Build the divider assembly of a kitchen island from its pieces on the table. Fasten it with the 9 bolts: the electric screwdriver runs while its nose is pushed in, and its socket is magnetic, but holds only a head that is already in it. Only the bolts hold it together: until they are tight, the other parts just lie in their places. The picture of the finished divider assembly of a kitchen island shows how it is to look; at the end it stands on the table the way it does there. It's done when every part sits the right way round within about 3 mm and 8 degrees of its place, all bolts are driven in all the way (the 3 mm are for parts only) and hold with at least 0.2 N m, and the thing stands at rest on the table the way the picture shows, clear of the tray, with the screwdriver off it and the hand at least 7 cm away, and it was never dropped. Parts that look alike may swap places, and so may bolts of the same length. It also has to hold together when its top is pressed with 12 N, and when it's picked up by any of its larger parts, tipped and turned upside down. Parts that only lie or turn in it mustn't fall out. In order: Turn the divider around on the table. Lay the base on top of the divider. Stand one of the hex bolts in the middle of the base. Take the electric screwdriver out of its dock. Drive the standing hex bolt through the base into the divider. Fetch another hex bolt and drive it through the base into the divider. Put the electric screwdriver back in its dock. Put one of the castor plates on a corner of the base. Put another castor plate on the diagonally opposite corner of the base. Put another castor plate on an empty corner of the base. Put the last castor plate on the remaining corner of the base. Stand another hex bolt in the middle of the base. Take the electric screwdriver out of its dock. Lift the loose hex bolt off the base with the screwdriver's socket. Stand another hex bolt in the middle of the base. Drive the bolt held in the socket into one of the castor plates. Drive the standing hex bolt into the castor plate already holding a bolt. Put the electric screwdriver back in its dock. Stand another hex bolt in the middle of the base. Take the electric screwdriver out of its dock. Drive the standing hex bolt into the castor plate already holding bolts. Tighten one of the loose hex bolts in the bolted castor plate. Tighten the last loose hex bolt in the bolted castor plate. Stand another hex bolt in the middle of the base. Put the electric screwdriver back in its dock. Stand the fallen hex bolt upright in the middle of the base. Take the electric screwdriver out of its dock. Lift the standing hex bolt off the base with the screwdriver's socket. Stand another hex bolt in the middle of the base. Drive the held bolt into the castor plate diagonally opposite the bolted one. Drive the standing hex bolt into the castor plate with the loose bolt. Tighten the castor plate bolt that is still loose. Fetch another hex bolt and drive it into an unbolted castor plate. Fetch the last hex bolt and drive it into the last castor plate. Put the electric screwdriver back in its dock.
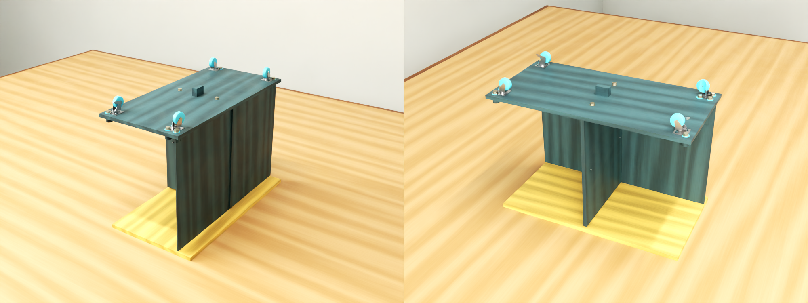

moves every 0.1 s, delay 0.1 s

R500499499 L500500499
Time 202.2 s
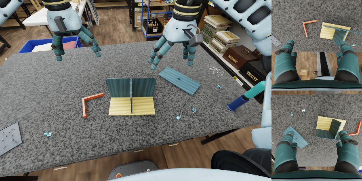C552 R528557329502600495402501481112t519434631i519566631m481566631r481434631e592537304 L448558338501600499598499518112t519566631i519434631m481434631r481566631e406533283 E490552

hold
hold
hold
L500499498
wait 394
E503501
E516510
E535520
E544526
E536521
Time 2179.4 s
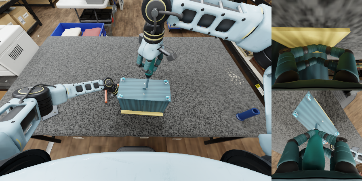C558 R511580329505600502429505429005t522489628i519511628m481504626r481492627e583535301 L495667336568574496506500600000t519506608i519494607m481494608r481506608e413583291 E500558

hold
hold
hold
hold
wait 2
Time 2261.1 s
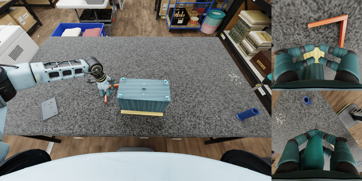C558 R631574315504600501430503429004t522489628i519510628m481504626r481492627e626546241 L459646339515599499507500600008t519512610i519488609m481488609r481512609e398559291 E500558

R553528484
R550532486
R547535486
R542534487
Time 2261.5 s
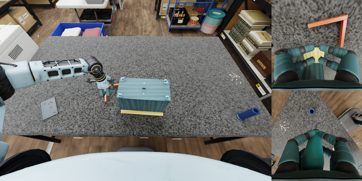C558 R648582310503600501430503429004t522489628i519510628m481504626r481492627e626547238 L459645339515599499507500600008t519512610i519488609m481488609r481512609e398558292 E500558

R534529488
R524520491
R513511494
hold
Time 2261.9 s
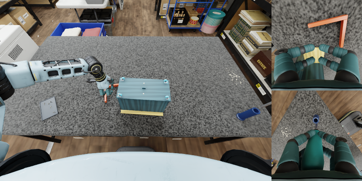C558 R661592306504600501430503429004t522489628i519510628m481504626r481492627e626547237 L459645339515599499507500600008t519512610i519488609m481488609r481512609e398557292 E500558

R501500498
hold
hold
hold
hold
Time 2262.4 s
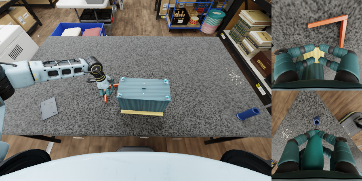C558 R662593306504600501430504429004t522489628i519510628m481504626r481492627e626547237 L459645339515599499507500600008t519512610i519488609m481488609r481512609e398557292 E500558

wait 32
R498499499
R499508499
R499517499
R500521499
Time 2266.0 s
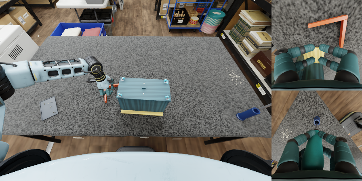C558 R662595306505600501430504429004t522489628i519510628m481504626r481492627e626547237 L459645339515599499507500600008t519512610i519488609m481488609r481512609e398557292 E500558

R499520500
R499518499
R498516499
R498515499
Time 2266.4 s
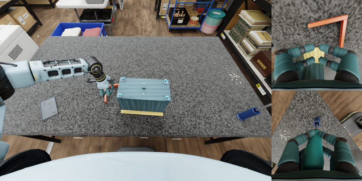C558 R663602306504600501430504429004t522489628i519510628m481504626r481492627e626548237 L459645339515599499507500600008t519512610i519488609m481488609r481512609e398557292 E500558

R499515498i500470480
R499517499
R499522499
R498529500
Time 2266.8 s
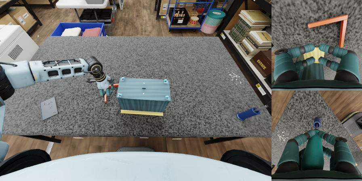C558 R663608306504600501430504429004t522489628i519510628m481504626r481492627e626548237 L459645339515599499507500600008t519512610i519488609m481488609r481512609e398557292 E500558

R498534500
R498535499
R498532499
R499525498
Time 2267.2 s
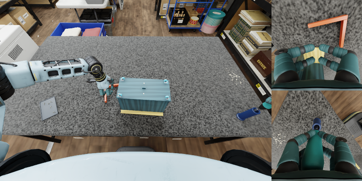C558 R662620307504600501430503429004t522489628i519510628m481504626r481492627e626549239 L459645339515599499507500600008t519512610i519488609m481488609r481512609e398557292 E500558

R499517497
R499509498
hold
L499500499
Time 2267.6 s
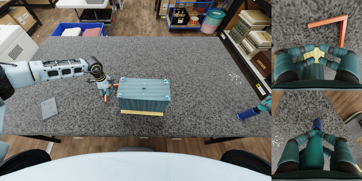C558 R663625307504600501430504429004t522489628i519510628m481504626r481492627e626549241 L459645339515599499507500600008t519512610i519488609m481488609r481512609e398557292 E500558

hold
R499502499500500500500
hold
hold
hold
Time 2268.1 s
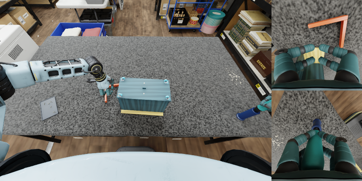C558 R663625307505600502430504429004t522489628i519510628m481504626r481492627e627549241 L459645339515599499507500600008t519512610i519488609m481488609r481512609e399558292 E500558

hold
R499504499
R500505499
hold
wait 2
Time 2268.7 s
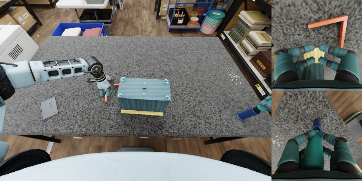C558 R663625307505600502430505429004t522489628i519510628m481504626r481492627e627550241 L459645339516599499507500600008t519512610i519488609m481488609r481512609e399558293 E500558

Rm500477484
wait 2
R499506499t497519489r500526482
Rt497514493i500478487m500485491r500518489
Rt496497500i500498498m500505501r500499499
Rt496485503i500515503m500522505r500483504
Rt496482503i500519503m500526505r500479504
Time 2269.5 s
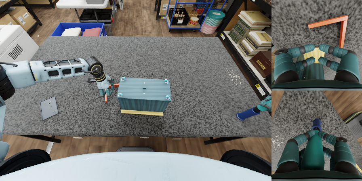C558 R663625307505600502430505429007t522488628i519511628m481505626r481491626e627550241 L459645339516599499507500600008t519512610i519488609m481488609r481512609e399558293 E500558

Rt496481503i500521503m500528505r500476505
Rt496487501i500511501m500513502r500475504
Rt497492501i500504501m500503501r500480503
Rt499495500i500505500m500504500r500491500
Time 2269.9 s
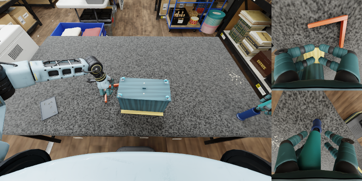C558 R663627306505600501430504429045t518468631i519529631m481530631r481469631e626550241 L459645339515599499507500600008t519512610i519488609m481488609r481512609e398558292 E500558

R499499498t501496500i500507500m500506500
Rt501498500r500500499
Rr500501500
hold
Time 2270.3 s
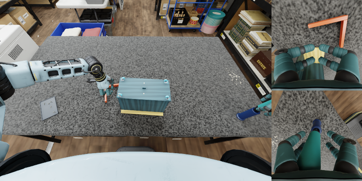C558 R663627306505600501430504429055t518463631i519535631m481535631r481463631e626550241 L459645339515599499507500600008t519512610i519488609m481488609r481512609e398557292 E500558

Rt500501500
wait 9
R499494499
R498484499
R498469499
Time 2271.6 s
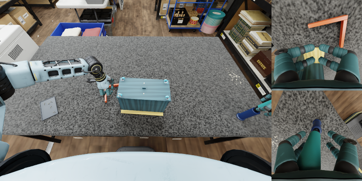C558 R663626306505600501430504429056t518464631i519536631m481536631r481464631e626550241 L459645339515599499507500600008t519512610i519488609m481488609r481512609e398558292 E500558

R498455498
R499445497
R498441498
R495442498
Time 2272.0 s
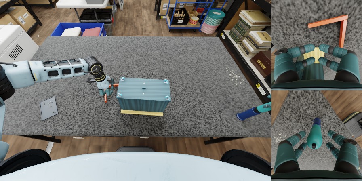C558 R662615306505600502430505429056t518464631i519536631m481536631r481464631e626548238 L459645339515599499507500600008t519512610i519488609m481488609r481512609e398557292 E500558

R488448502
R476457506
R462467510
R449476514499500500500e500502501
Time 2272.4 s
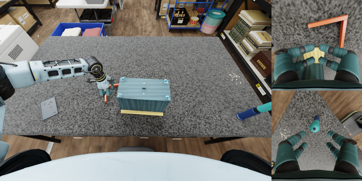C558 R660598307505600502430505429056t518464631i519536631m481536631r481464631e626547236 L459645339515599499507500600008t519512610i519488609m481488609r481512609e398558292 E500558

R440483517
R435487519499500501500
R433490520499500501500
R432491520498500501500
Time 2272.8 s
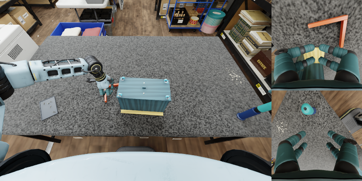C558 R643591312506600501430505429056t518464631i519536631m481536631r481464631e626546236 L459645339515599499507500600008t519512610i519488609m481488609r481512609e398557292 E500558

R432490519
R431489519
R431490519499500501500e498499531
R430490519
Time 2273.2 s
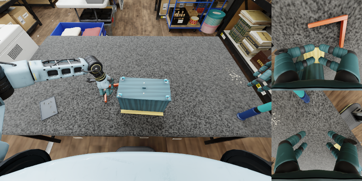C558 R622588319506600499430504429056t518464631i519536631m481536631r481464631e626547242 L459644339515599499507500600008t519512610i519488609m481488609r481512609e398557292 E500558

R429491519499500501500e494497539
R430491519
R430490519499500501500e488497546
R432490519 Le499503500
